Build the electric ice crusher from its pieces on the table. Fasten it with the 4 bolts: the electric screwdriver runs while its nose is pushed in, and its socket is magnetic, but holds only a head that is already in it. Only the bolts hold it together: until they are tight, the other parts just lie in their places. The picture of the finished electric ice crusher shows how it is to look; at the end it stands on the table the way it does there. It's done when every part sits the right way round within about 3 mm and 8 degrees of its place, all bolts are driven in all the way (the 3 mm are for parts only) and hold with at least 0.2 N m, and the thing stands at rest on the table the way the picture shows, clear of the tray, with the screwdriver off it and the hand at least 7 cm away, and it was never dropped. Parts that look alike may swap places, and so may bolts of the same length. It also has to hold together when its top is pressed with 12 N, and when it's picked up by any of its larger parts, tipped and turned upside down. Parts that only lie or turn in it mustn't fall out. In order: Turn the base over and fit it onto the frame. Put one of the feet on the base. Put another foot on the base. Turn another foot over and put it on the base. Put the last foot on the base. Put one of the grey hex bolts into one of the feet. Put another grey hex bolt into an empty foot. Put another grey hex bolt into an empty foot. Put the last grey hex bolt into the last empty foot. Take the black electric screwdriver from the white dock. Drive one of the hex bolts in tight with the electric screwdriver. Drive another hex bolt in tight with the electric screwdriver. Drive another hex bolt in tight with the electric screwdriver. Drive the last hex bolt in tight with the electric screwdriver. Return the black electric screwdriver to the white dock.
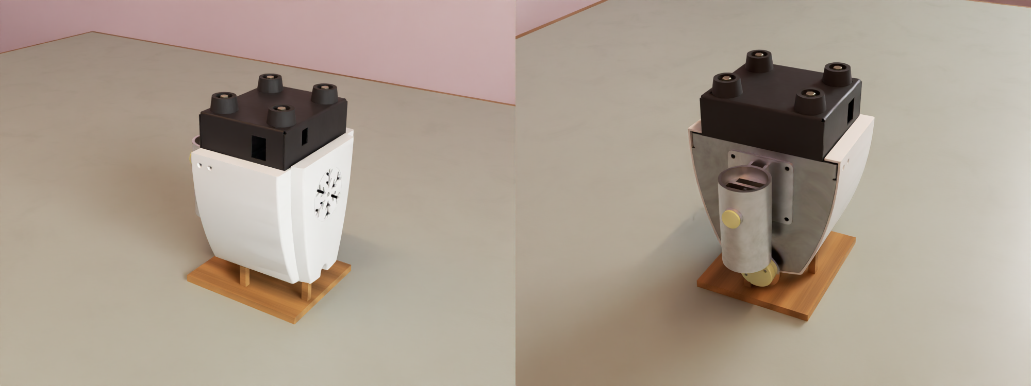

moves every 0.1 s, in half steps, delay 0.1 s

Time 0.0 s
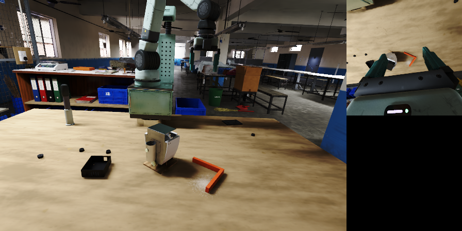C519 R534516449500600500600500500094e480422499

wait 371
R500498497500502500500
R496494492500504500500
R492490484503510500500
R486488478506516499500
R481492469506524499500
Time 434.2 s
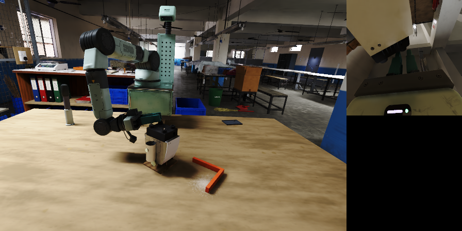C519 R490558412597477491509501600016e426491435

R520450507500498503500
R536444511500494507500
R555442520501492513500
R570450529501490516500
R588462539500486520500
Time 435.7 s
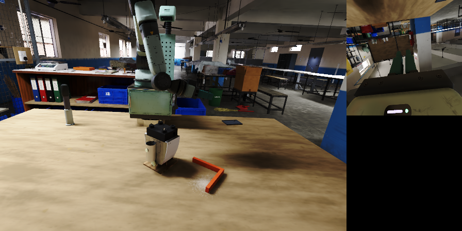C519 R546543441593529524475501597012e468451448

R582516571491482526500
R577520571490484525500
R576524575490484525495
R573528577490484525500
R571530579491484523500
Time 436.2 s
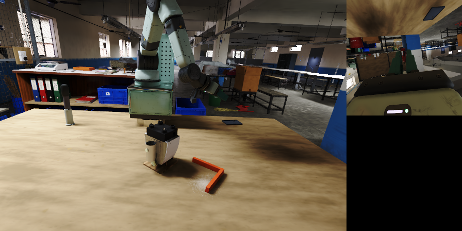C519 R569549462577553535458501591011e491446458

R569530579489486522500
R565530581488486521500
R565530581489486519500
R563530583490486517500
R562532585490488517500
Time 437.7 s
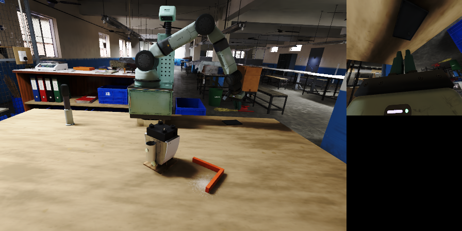C519 R611582528535588533431500573010e543467510

R512560538
R508544520
R503528510
R500512503
R500504500
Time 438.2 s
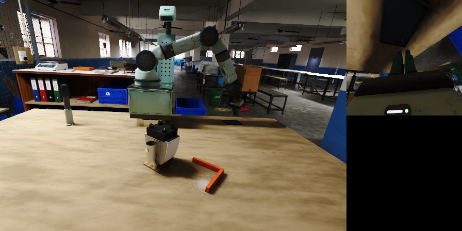C519 R613594536533589532431500572010e547475513

hold
hold
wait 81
R500500500500500500503
R500506500
R499512502
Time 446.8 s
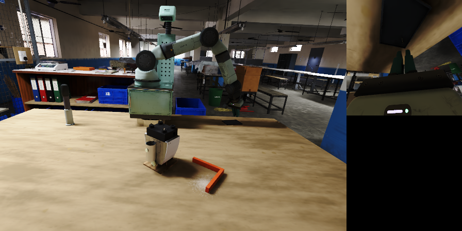C519 R613595536534588532431500572013e547476513

R499520502500498500496
R500524500
R500526500
R500524500
R500518500
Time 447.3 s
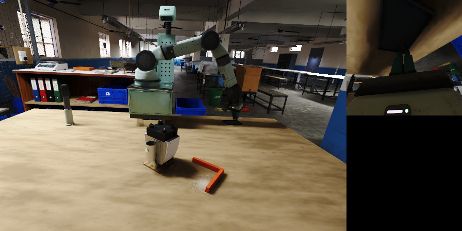C519 R613601536533588533430500572008e549481511

R500510500
R500504500
hold
hold
hold
Re500498527
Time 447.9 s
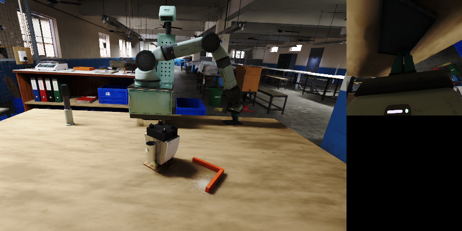C519 R613603536533588533430500572008e549482510

hold
R502500501
hold
R500502500
R500502500
hold
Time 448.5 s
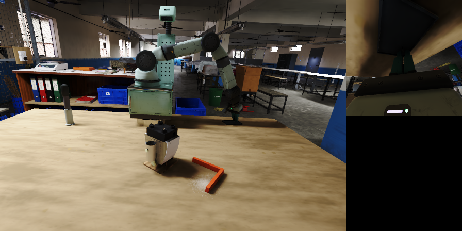C519 R613603536533588533430500572008e549482514

R500502500
hold
R500502500498498499497
hold
R500502500500500500500
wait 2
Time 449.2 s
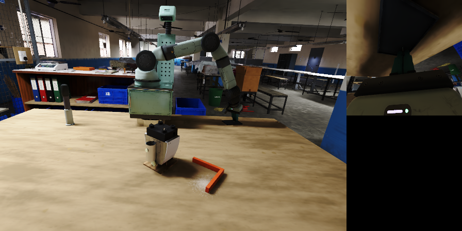C519 R613603536533588533430500571006e549482514

hold
hold
hold
hold
Re500500534
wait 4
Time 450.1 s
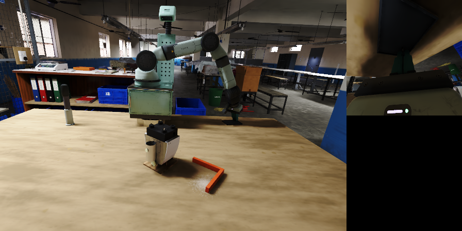C519 R613603536533588533430500571006e550482518

hold
hold
hold
hold
hold
hold
hold
hold
hold
hold
hold
R500502500500500500503
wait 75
R500500500500500500497
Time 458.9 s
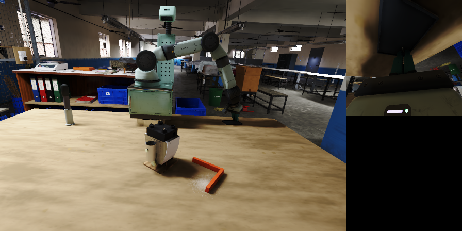C519 R613603536534588533430500571008e550482518

hold
hold
R500502500
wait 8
Re499500514
hold
hold
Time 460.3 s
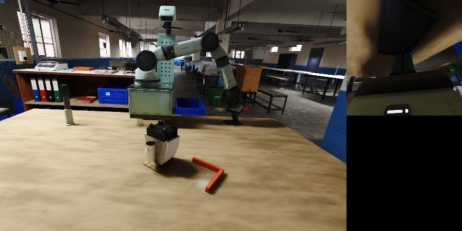C519 R613603536534588533430500571006e550482519

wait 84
R500500500
R500496500
R500486497
R499472494
R498458489500502500500
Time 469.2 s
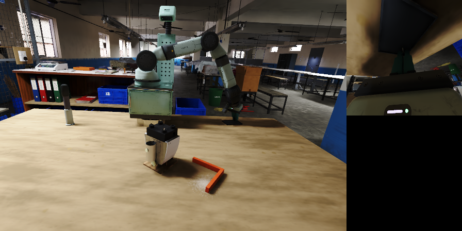C519 R613600535534588533430500572006e549480520

R498446479501504498500
R498436462504510495500
R497432443505516494500
R494432429507522490500
R496440420508528489500
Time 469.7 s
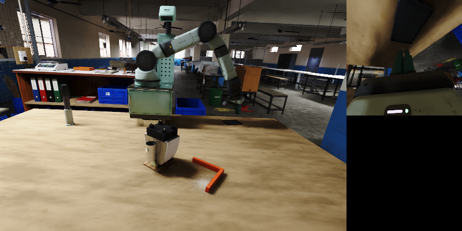C519 R612585526540586532437501577006e544469515

R495452415509532487500
R493458418511534485500
R488462417509534484500
R485468425507534483500
R482472423506536482500e487480511
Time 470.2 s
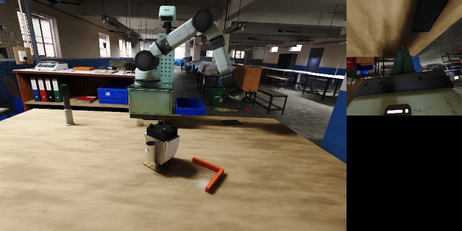C519 R610573503561576522465500594006e535457500

R477474422504536481500
R477474422503534482500
R475476422503534482500
R474474424501534481500
R470476426498536482500e498496506
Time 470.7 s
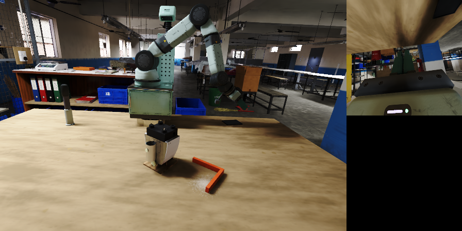C519 R603566483577564503496501600006e532453501

R470478426498536482500
R468482425498534482500
R466482424497534480500e506508499
R462484426496536482500
R464486434495534484500
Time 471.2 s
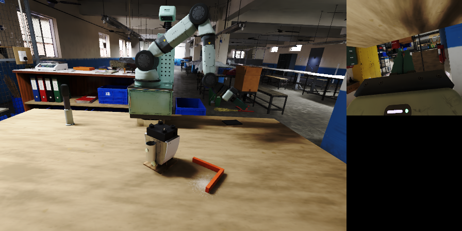C519 R594561463583551476528501596006e533454501

R462488433493534483500
R460490436493534483500
R456488438492534484500
R453486439489536485500e515520503
R449488441489536485500
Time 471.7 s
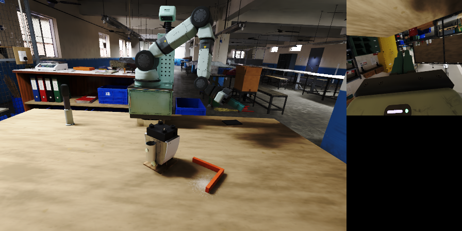C519 R583557446577536447556501583006e536458500

R447488444488536486500
R447486444488534486500
R444486447487534488500
R442488448487536488500
R439490448485536489500e517530497
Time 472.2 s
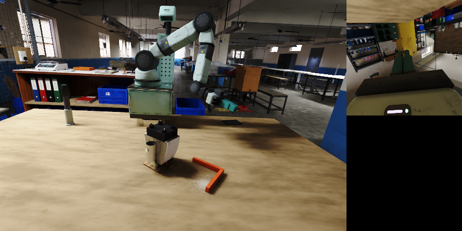C519 R569554432560520423579501561006e539464499

R437488447484536488500
R438488453483534490500
R437488454483534493500
R434490458483534493500
R431490460482536494500
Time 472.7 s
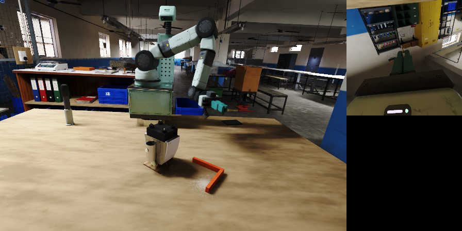C519 R552551419534503406594501534006e542471496

R428492463481536496500
R430492467482536497500
R427494467482536497500
R428494470481534499500
R422496471481534499500
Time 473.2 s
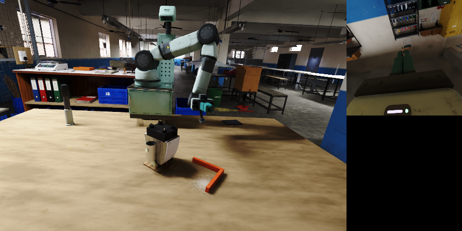C519 R533549410503486401600501502006e544480490

R423498474482534502500
R417502475482536502500
R418508477483534503500
R420514481485530504500
R430516484488524503500
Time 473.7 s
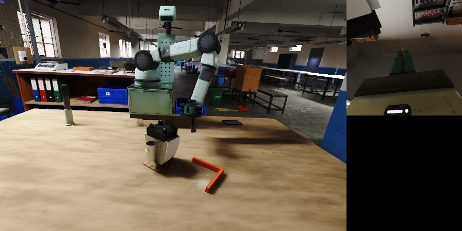C519 R512550404474471408596501473006e544491480

R442518488492516501500
R460516493494510501500
R477512498
R490506500
hold
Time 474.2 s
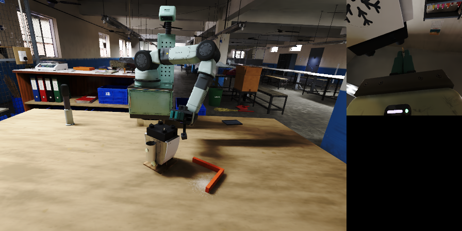C519 R503553402467466412594501465006e543498475

hold
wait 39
R500502500
R500504500
R500508500
R500512500
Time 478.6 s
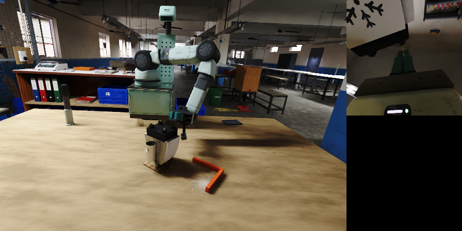C519 R503554402467466412594501465006e543498475

R502514501
R502514501
R500512500
R499508502
hold
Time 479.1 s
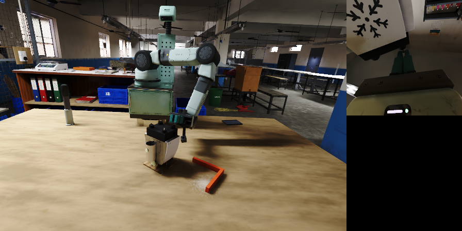C519 R503558402467466412594501465006e543501475

hold
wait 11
R500502500
hold
R500504500
hold
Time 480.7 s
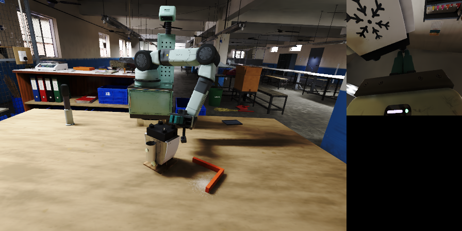C519 R503558402467466412594501465006e543502475

hold
R500502500
R500504500
hold
R500502500
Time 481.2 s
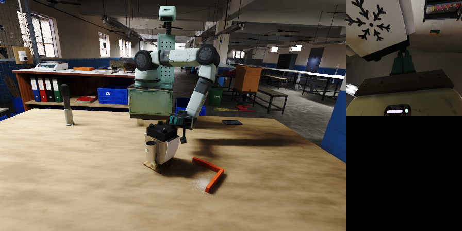C519 R503559402467466412594501465006e543502474

R501502498
R500504500
R500504500
hold
R500502500
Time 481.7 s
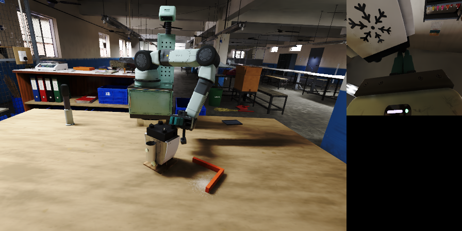C519 R503559402467466412594501465006e543503474

hold
R500502500
R500502500
hold
hold
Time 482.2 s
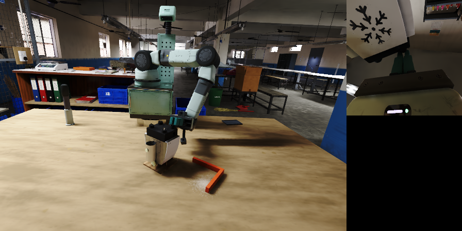C519 R503560402467466412594501465006e543504474

hold
Re494496491
hold
hold
hold
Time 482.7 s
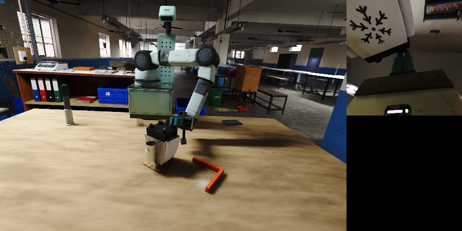C519 R503560402467466412594501465006e542503473

hold
hold
hold
hold
hold
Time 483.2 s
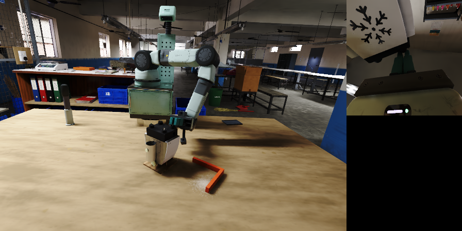C519 R503560402467466412594501465006e542503473

R500500500
R500498500500500500510
hold
hold
hold
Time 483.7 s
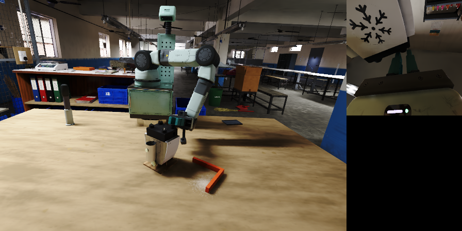C519 R503560402467466412594501465016e542503473

hold
hold
hold
hold
hold
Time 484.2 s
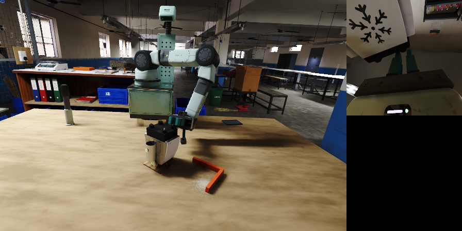C519 R503560402467466412594501465016e542503473

hold
hold
hold
hold
hold
